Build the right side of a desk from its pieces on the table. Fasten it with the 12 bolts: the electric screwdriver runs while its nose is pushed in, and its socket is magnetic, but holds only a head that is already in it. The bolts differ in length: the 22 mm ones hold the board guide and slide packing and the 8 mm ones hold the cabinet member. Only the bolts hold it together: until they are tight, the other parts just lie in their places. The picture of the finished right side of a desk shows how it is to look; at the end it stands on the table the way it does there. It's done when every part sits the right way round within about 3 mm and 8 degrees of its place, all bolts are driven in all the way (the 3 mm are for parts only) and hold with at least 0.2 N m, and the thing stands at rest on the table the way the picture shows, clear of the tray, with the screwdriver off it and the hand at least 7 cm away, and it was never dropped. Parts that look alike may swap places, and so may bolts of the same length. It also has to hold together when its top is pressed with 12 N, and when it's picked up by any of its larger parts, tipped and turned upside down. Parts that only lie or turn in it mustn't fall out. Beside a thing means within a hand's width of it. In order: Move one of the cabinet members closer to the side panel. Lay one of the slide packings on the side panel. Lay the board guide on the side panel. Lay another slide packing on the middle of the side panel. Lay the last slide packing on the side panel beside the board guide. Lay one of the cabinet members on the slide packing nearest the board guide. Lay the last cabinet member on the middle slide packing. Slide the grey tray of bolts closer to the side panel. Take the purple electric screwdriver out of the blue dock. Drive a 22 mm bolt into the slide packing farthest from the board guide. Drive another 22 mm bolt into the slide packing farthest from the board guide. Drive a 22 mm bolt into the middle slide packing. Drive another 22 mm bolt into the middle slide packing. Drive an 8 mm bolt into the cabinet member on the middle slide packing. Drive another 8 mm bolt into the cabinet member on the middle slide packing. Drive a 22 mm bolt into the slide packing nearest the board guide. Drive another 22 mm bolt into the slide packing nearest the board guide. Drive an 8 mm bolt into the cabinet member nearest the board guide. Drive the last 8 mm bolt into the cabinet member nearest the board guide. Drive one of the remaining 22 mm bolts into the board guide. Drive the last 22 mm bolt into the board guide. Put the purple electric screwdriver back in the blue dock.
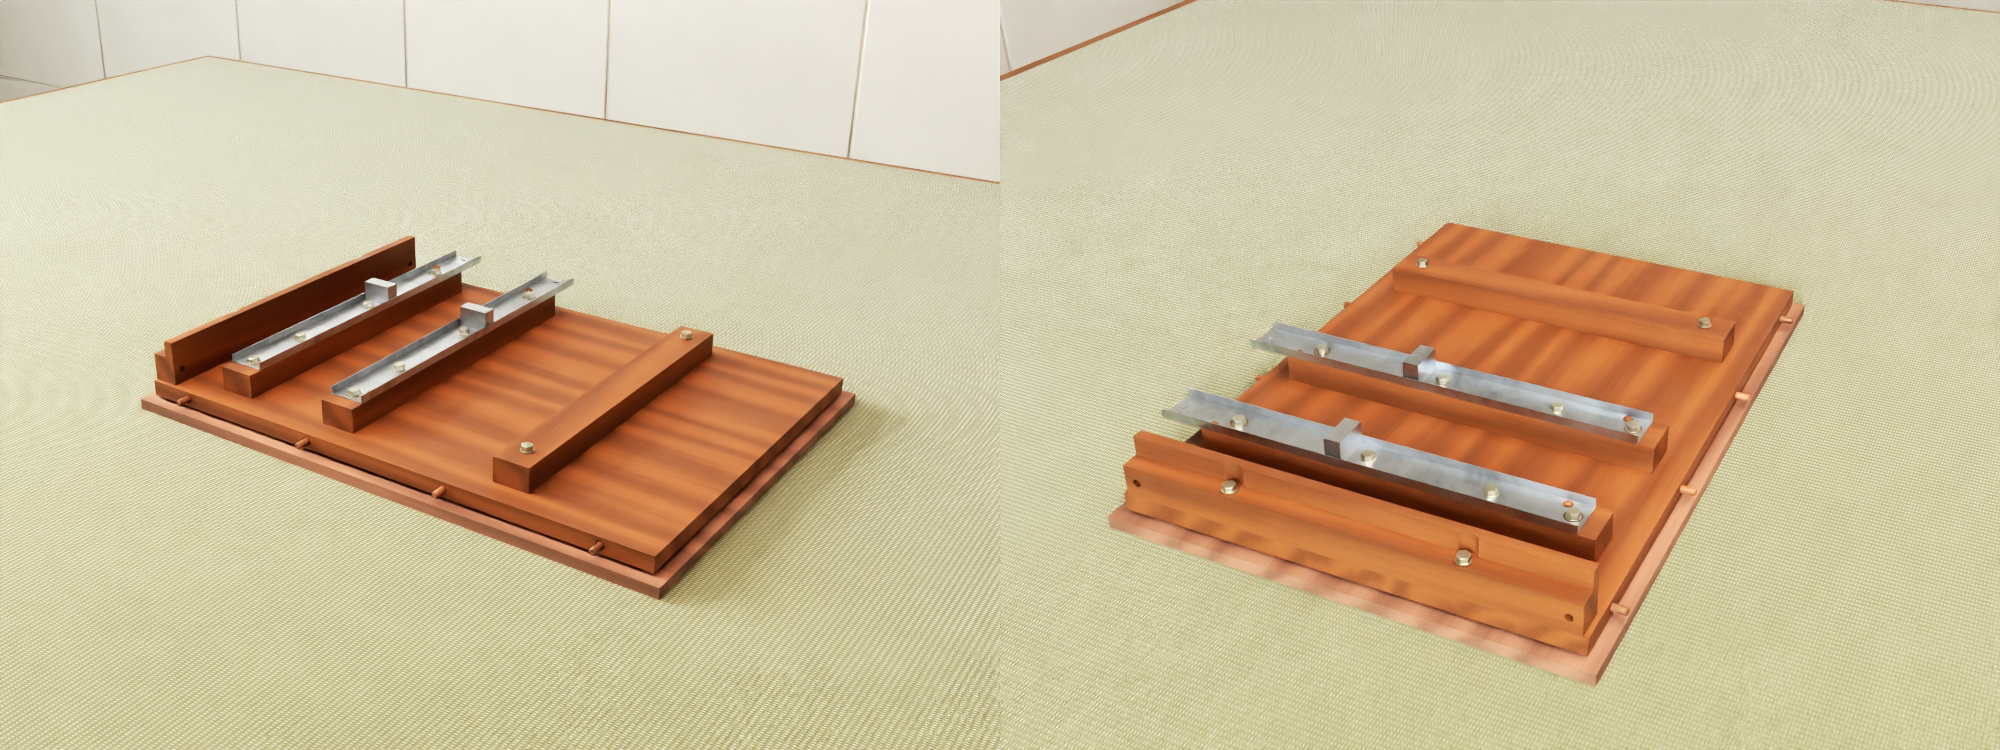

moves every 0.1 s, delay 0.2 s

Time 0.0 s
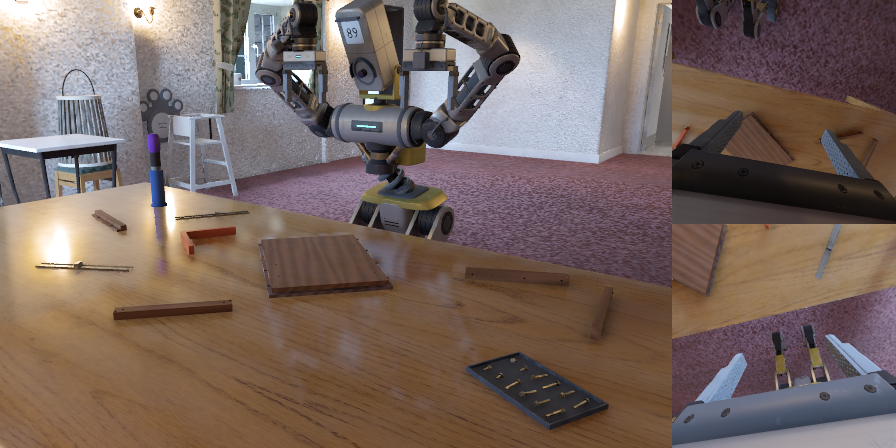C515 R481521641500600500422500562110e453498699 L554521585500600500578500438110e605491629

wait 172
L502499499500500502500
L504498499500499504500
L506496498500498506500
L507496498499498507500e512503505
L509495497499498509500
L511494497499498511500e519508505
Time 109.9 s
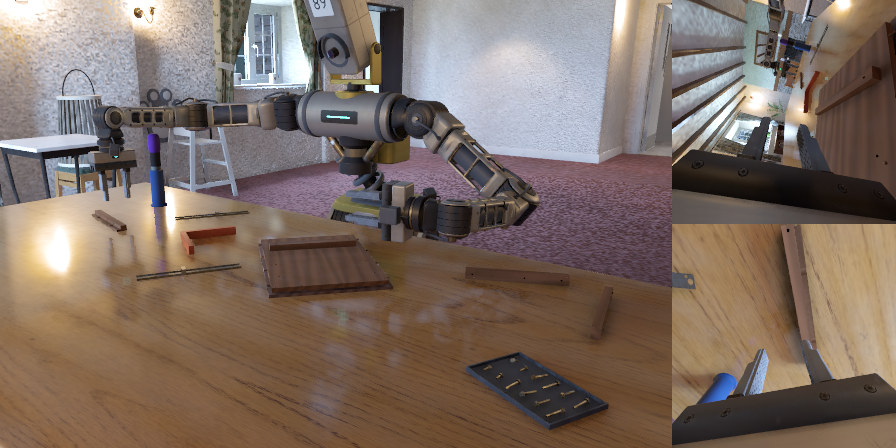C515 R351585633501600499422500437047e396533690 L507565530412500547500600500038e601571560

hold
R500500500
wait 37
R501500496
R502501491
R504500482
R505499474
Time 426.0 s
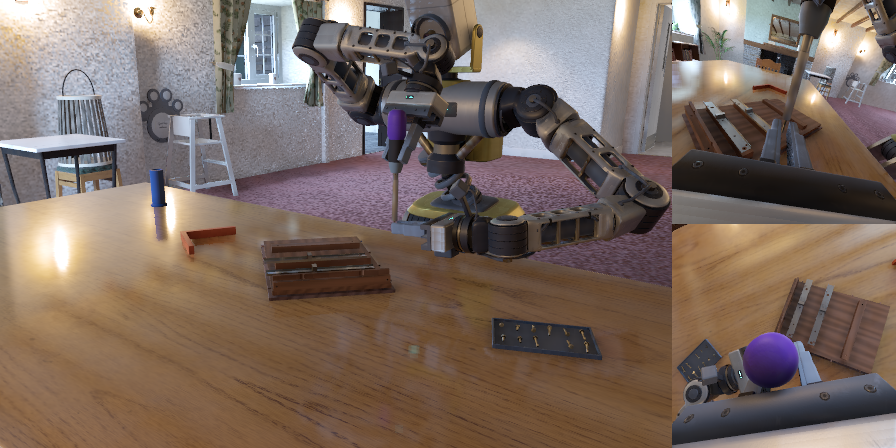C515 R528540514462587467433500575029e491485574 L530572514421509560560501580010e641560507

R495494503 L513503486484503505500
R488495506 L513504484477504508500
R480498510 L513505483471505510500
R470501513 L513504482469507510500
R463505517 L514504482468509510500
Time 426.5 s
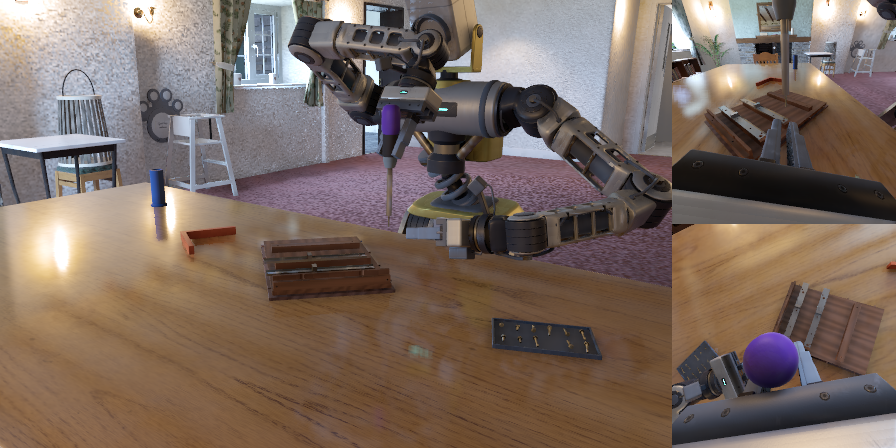C515 R523538516462586467433500575029e486484577 L537574506423521560563536569010e644557506

R460507521 L514505483468510510500
R459508523e468505531 L514505483469511510500
R460509522 L514505482469513510500
R460509521 L514505482469515509500
R460509520 L513505482470516509500
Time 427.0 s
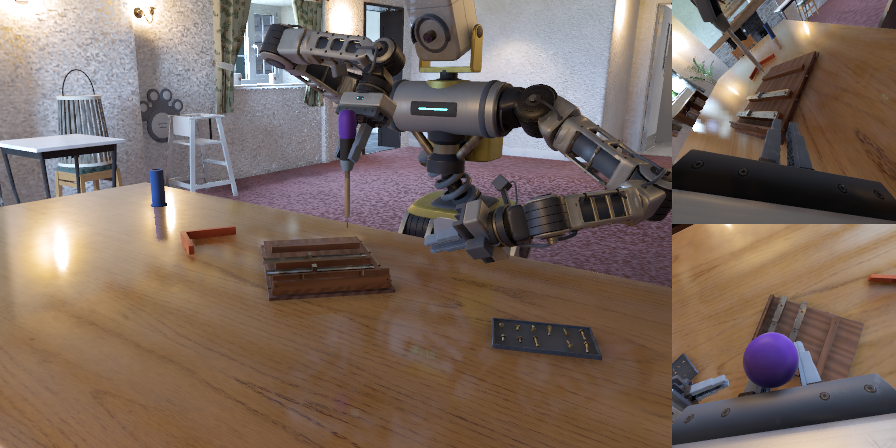C515 R501542527463586466433500575029e468487593 L545577496428542556561576521010e645553505

R459508518e478509536 L513503481471517509500
R458508518 L514504481471518508500e499492495
R458508519 L515505481471519507500
R464508518 L515505482472520507500
R472507515 L515504481473521507504
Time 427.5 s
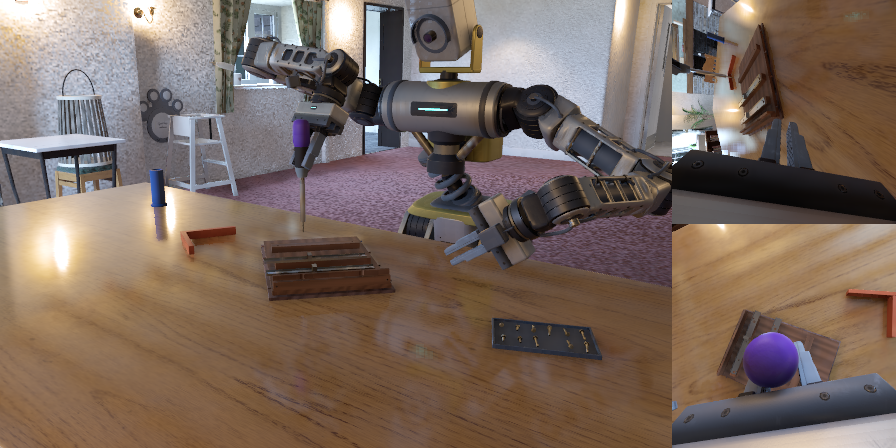C515 R478547537463586467433500575029e455494613 L553579486438561549544579457010e644550503

R481507510 L515505481474523506500
R487507506 L514505481475524505500
R494505501 L515506481476525504497
R499503499 L515506481477526503500
L515506481477527503500
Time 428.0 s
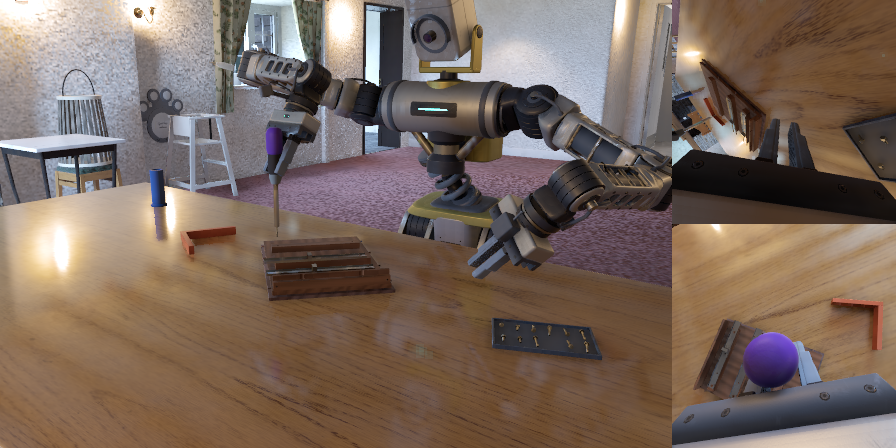C515 R468552542463587467433500575029e452499622 L561582475450577539508549413011e642548501

L514505481478527503500
L515503482479528502500
L515503482480529501500
L516503481481530500500
L516503481482531499500
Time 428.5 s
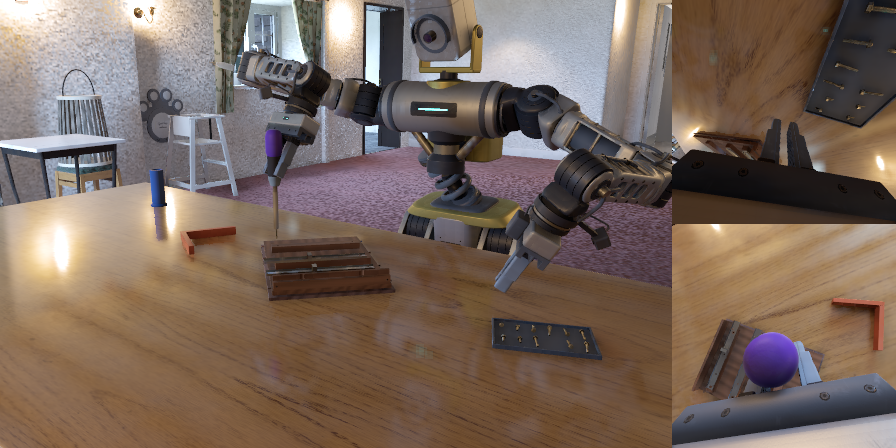C515 R469552542462587467433500575029e452499622 L569584465464589528458511410011e640546499

L516503481484531498500
L516504481485531497500
L515504480485532497500
L515504481486533496500
L515504481488533495500e496492496
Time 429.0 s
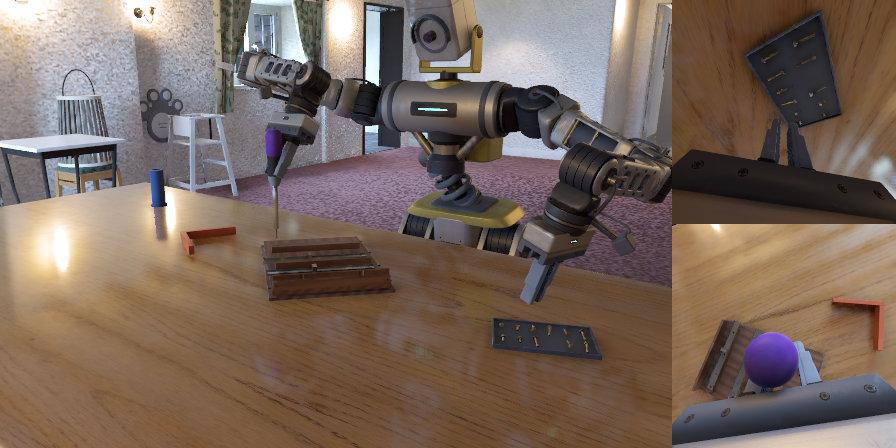C515 R469552542462587467433500575029e452499622 L578586454481597515414491450011e638544497

L514503481489532494500
L513504483491529494500
L511505486493525495500
L509505490494519496500
L506506494496512497500
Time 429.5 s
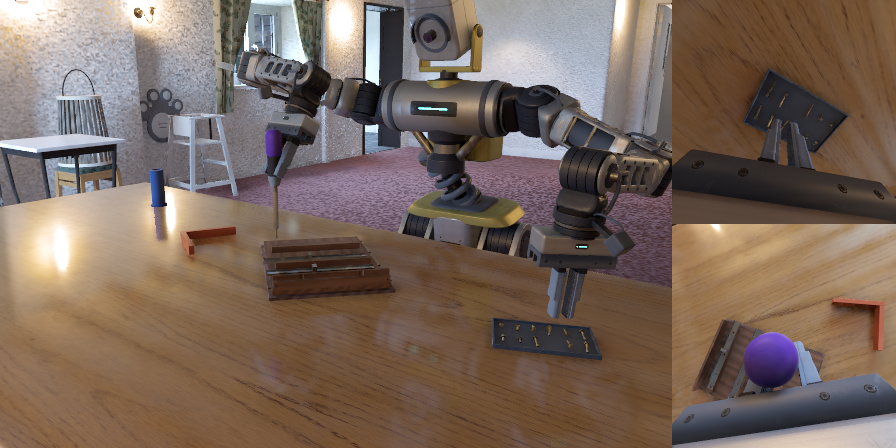C515 R469552542462587467433500575029e452499621 L585588445497600503400497505011e636541496

L502506497
L500504499500502500500
L500502500
hold
hold
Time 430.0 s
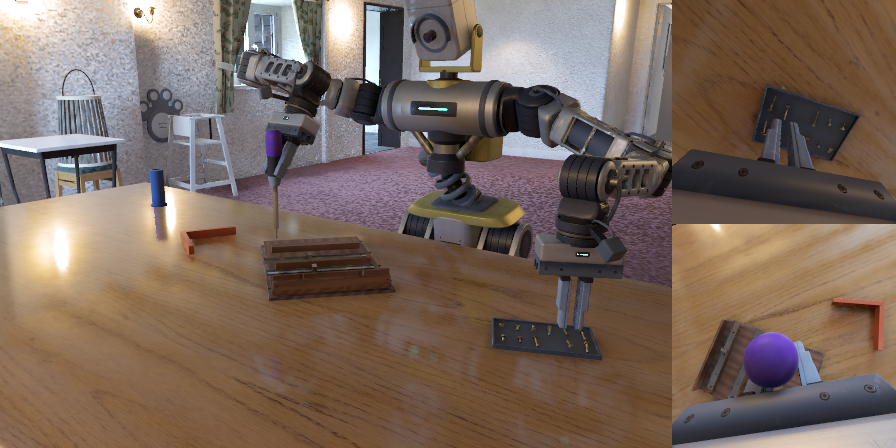C515 R469552542462587467433500575029e452499621 L587591443500600500401499517011e636541496

hold
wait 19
R501501500 L499501498
R502502501 L499503496
R502504502 L499504494
R502504502 L499505494
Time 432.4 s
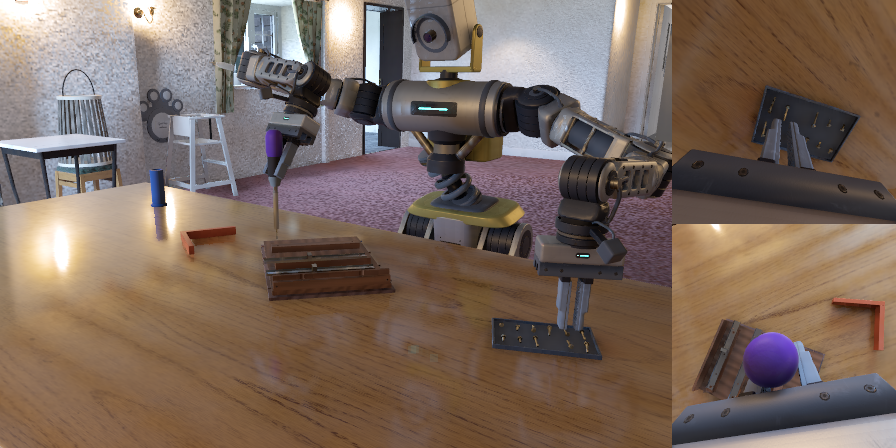C515 R469553542462586467433500575029e452499621 L587591442500600500401499517011e635542496

R502503501 L499505496
R501503500 L499505498
L500505499
R500501501 L501504500
L501503500
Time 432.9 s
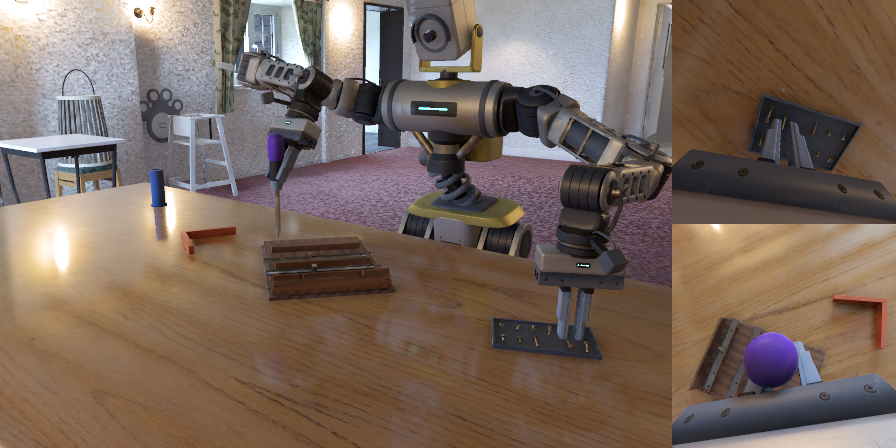C515 R470555542462587467433500575029e452500621 L586594440499600500401499517011e633542495

R500501500 L501503500
R500501499 L500503500
R500501499 L500503500
R500501500 L500503500
R499501500 L500503500
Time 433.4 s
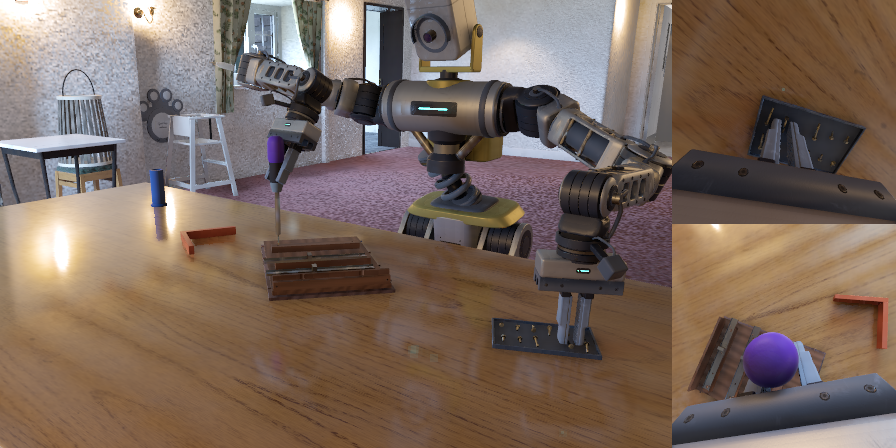C515 R469555542462587467433500575029e452501621 L586596440499600500401499517011e633543495

R500502500 L500502500
R500504501 L500501500
R501505501 L500501500
R500503500
R500501500
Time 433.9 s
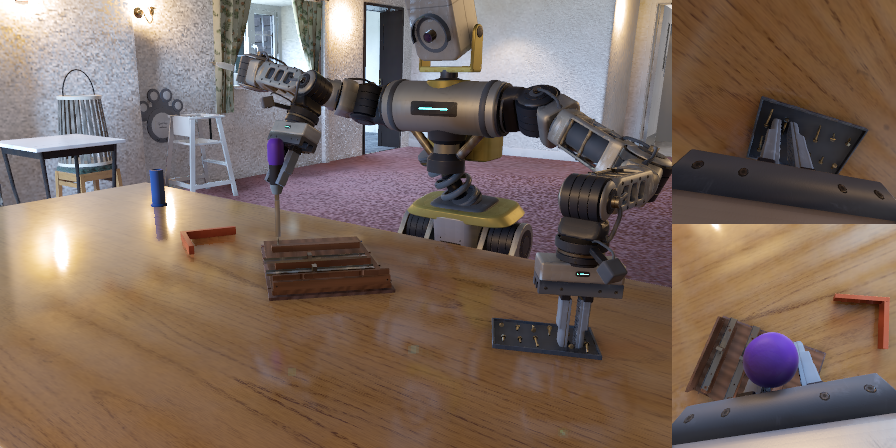C515 R469557542462586467433500575029e451501621 L586597440500600500401500517011e633543496

hold
hold
hold
hold
hold
hold
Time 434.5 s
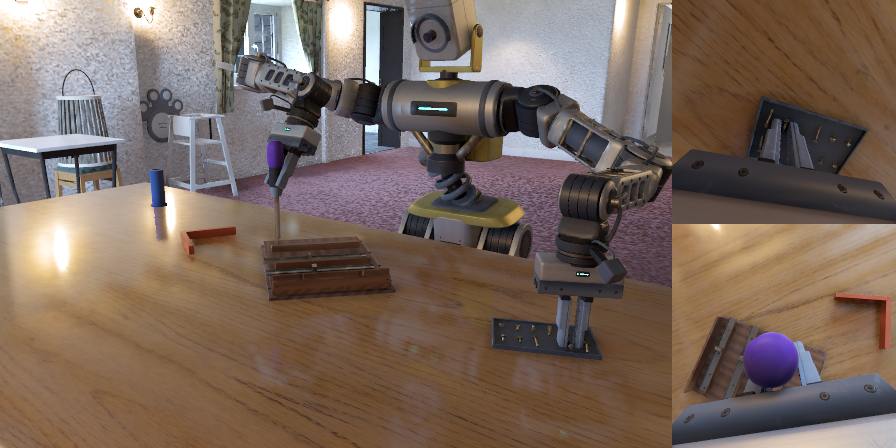C515 R469558542462586467433500575029e451502621 L586597440500600500401500517011e633543496

hold
hold
hold
hold
hold
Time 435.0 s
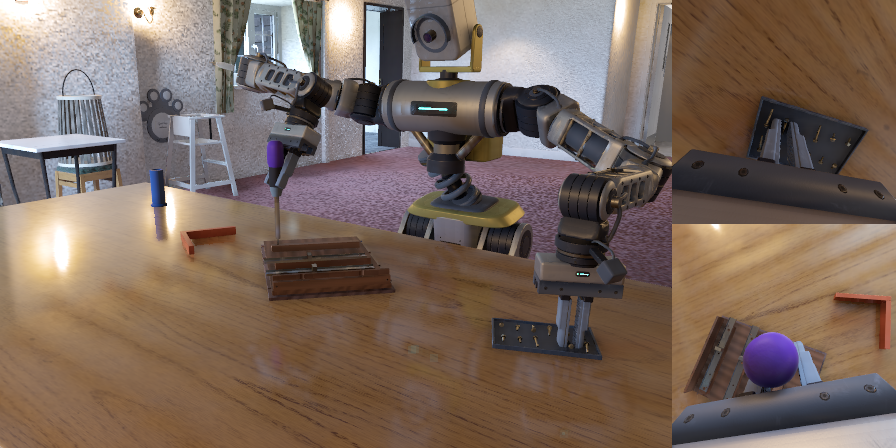C515 R469558542462586467433500575029e451502621 L586597440500600500401500517011e633543496

hold
hold
R501500500 L500501500500500500489
R500501499e501497499
R500503499
R500503500
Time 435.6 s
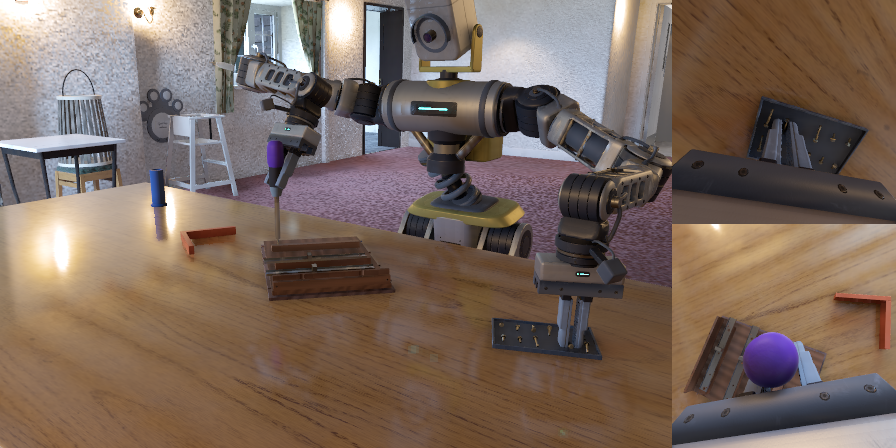C515 R469558542462586467433500575029e451501621 L586597440500600500401500517002e633543496

R501504501
R501504501
R501504500 L500500500
R501506500 L500497500
R501507501 L499494500500499500500
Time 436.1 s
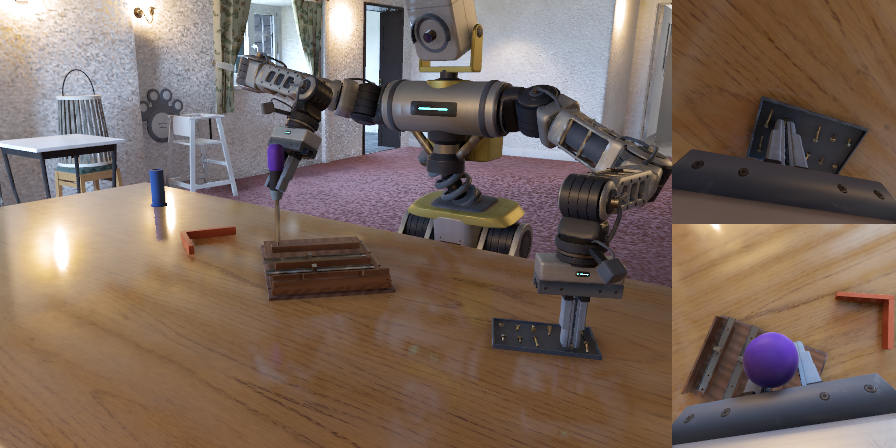C515 R469559542462586466434500575029e451502620 L586597440500600500401500517002e633543496

L498489501500496501500
R500506501 L496487504502493501500
L492488509504487503500
L487490514506480504500
L484491518508473505500
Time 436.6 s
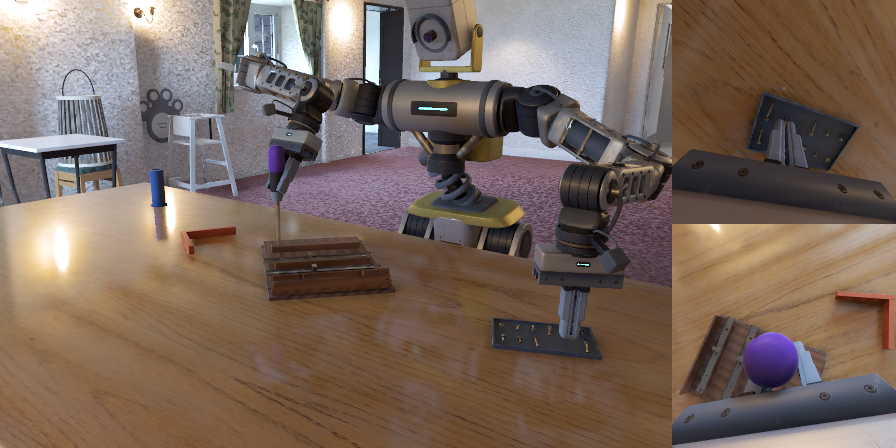C515 R470560542461586466433499575029e451502620 L585592442498600502400498508002e633542495

L481493520510468506500
R500506501 L481494520512466506500
L481493520514467505500
L481493520515467504500e503503502
L482494520515467503500
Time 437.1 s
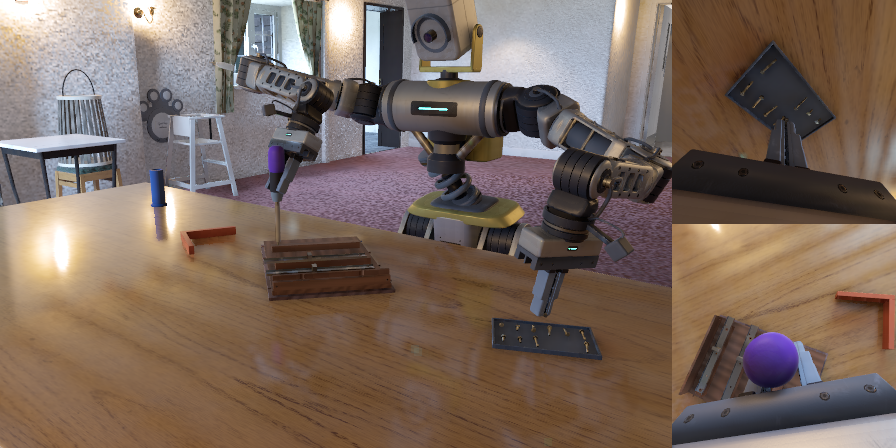C515 R470560542462586466433500575029e451502620 L576587452483597514412491454002e634545496

L483495520516467502500
R500506500 L482496521518468501500
L481497520519469500500
L482497518520469499500
L484497518521470499500
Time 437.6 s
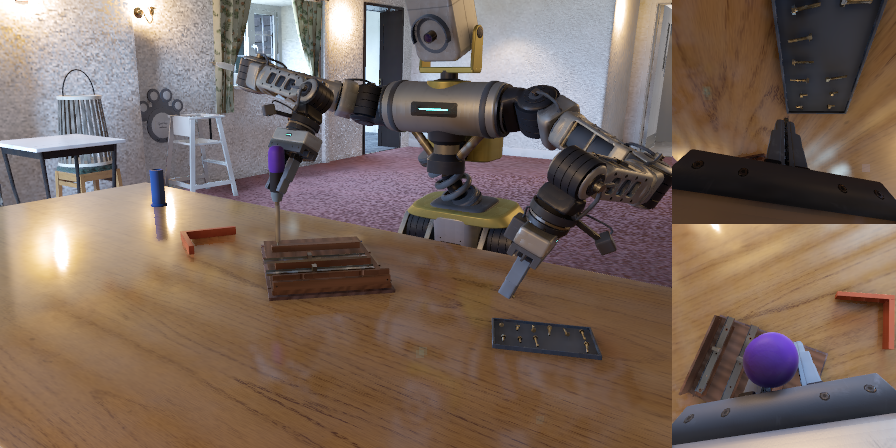C515 R470560542462586466433500575029e451502620 L566585463466590527455510411002e636548498

L485497520523471498500
L485496520524472497500
R500507501 L485496519524473496500
L485497519525474495500e505504504
L485497518526475495500
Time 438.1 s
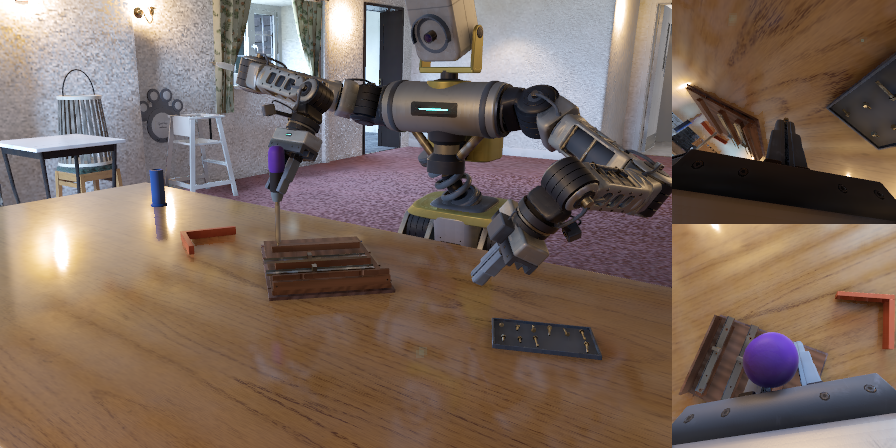C515 R470560542462586466433500575029e451502620 L557582474450577539508549413002e637552500

L485497519527476494500
L485497520528477493500
R500507500 L485497521529479493500
L485497521530480493500
L484498521530481492500
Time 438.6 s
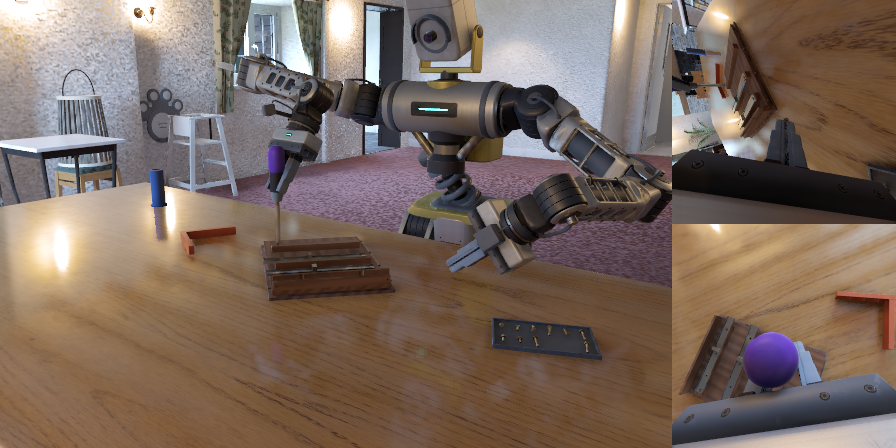C515 R470560542461586466433500575029e451502620 L549581485437561549546579460002e640555503

L484499521530483491500
R500508500 L485498522531484490500
R500508501 L486498522532485490500
R500509501 L486498523533487490500e502505505
L485498524533489490500
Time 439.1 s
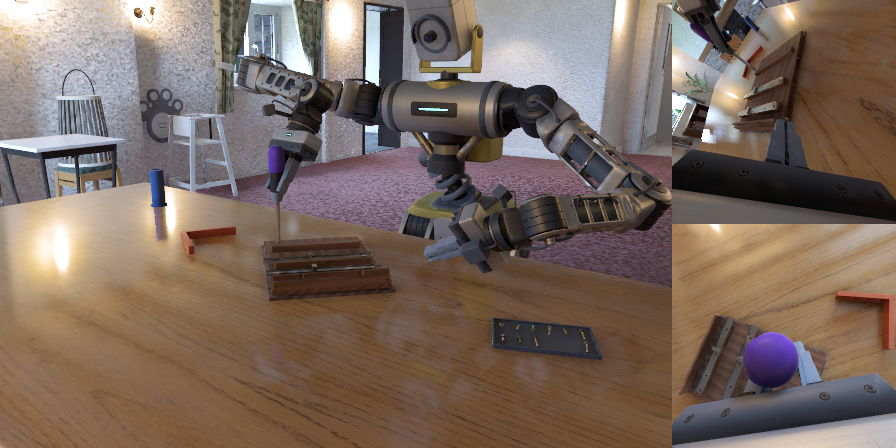C515 R470560542461586466433499575029e451502620 L541579497428541556562574525002e641559506

L484497524533490489500
R500509501 L484497523533491489500
L485496521531493489500
R499509501 L487496518528495490500
L490495514522496493500
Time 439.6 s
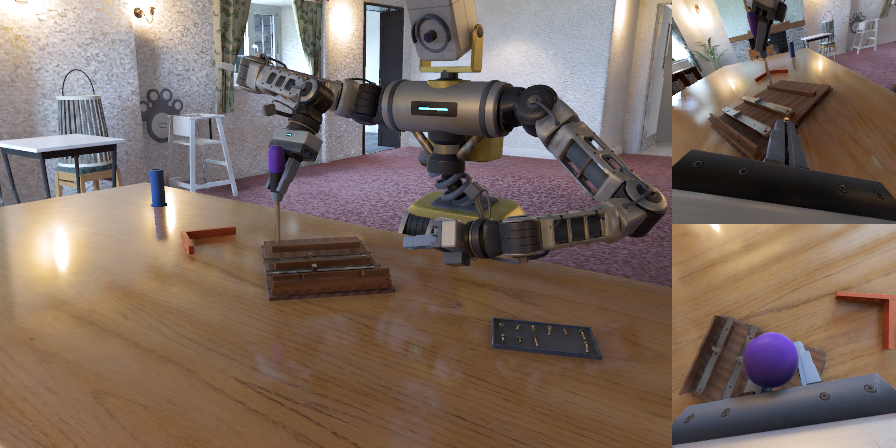C515 R470560542461586466433499575029e451502620 L533578510422519560563529572002e639564509

L493496510515497496500
R500510500 L497498505507499498500
L499499502502500499500
L499499500
hold
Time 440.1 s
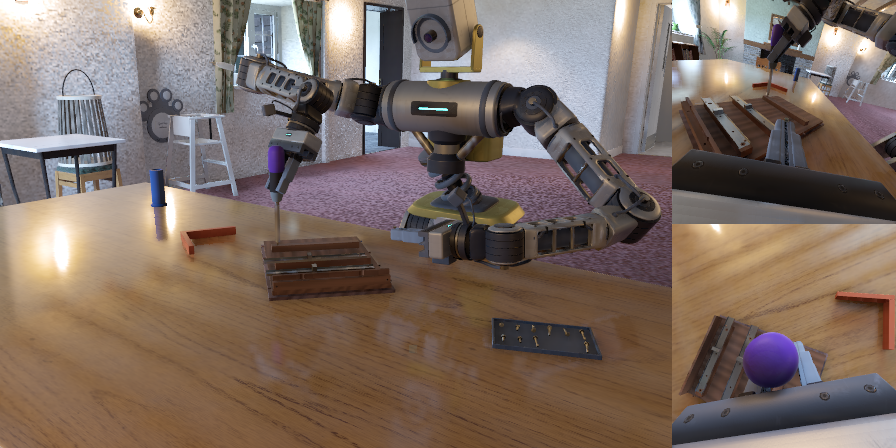C515 R469560542461586466433499575029e451502620 L529576516421508560560501580002e639566510

hold
hold
R499510501
hold
hold
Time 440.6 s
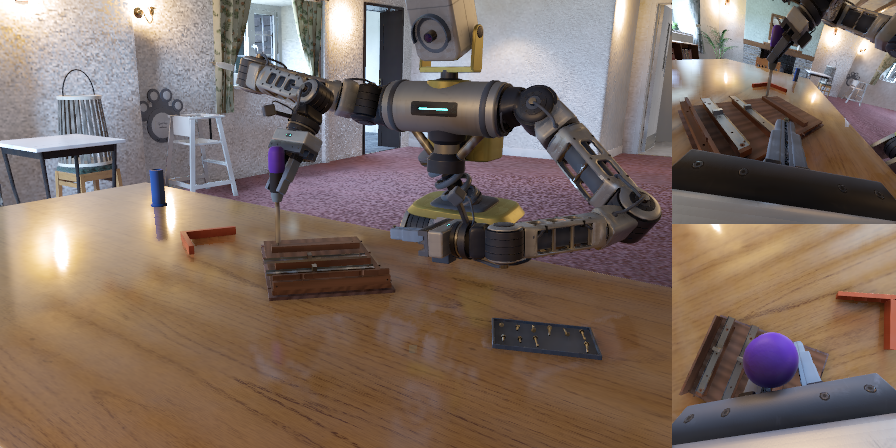C515 R470561542462586466433500575029e451503620 L529575516421508560560501580002e639566510

hold
hold
hold
hold
hold
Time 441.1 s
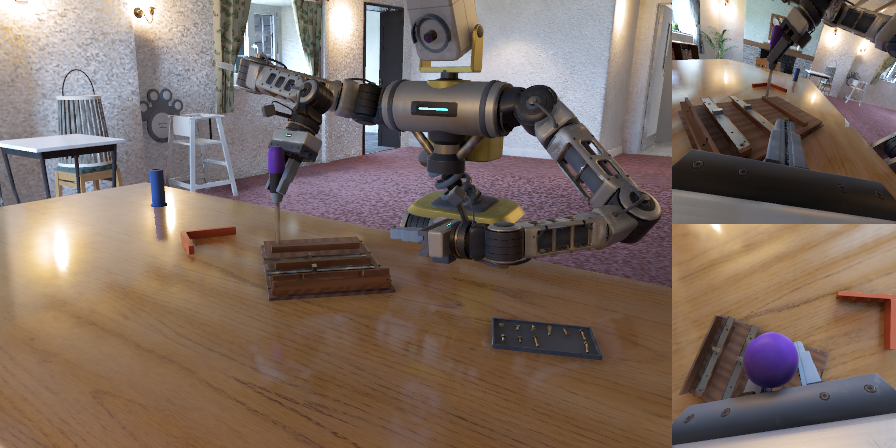C515 R469561542462586466433500575029e451503620 L529575516421509560560501580002e639566510

hold
hold
hold
hold
hold
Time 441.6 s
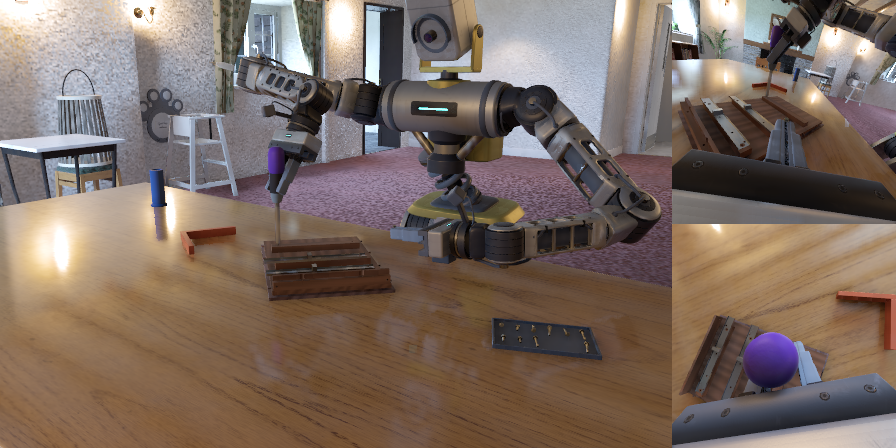C515 R469561542462586466433500575029e451503620 L529575516421509560560501580002e639566510

hold
hold
hold
hold
hold
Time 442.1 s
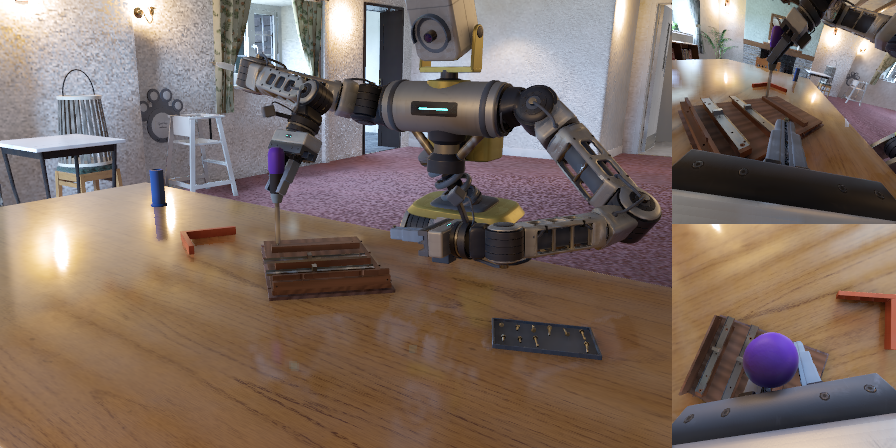C515 R469561542462586466433500575029e451503620 L529575516421509560560501580002e639566510

hold
R500508501
hold
hold
R500508501
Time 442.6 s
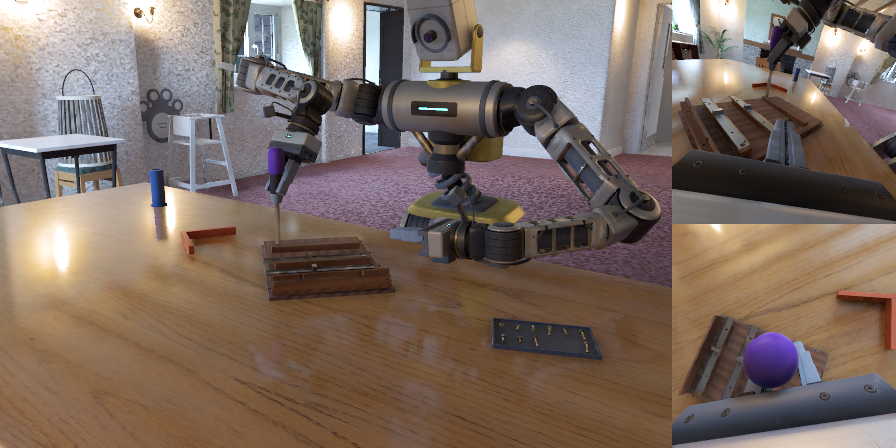C515 R469561542462586466433500575029e451503620 L529575516421509560560501580002e639566510

hold
hold
hold
hold
hold
